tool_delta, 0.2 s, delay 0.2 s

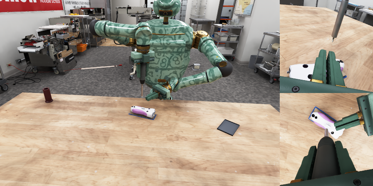R 16 317 838, 0 100 0, 90 0 43, 32. L 53 467 853, -81 16 -57, -58 -1 82, 4. Base. Camera 1326, 0 45 89, 100 -1 0

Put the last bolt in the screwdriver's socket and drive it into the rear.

R538463525500500500490 L477500508500491501503 B500500500
